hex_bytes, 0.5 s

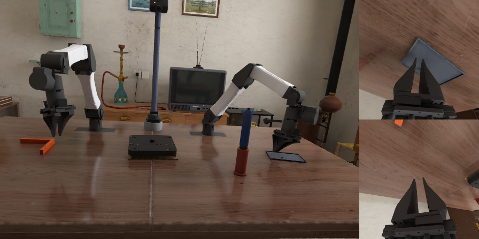R -419 283 852, 21 96 -19, 67 0 75, 18. L 453 358 1051, -15 98 -14, 94 18 27, 13. Camera 386, 2 23 97, 100 -7 0

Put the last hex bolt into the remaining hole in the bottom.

800800800800800800C1F7DD79E7EE7E67C20E9D25
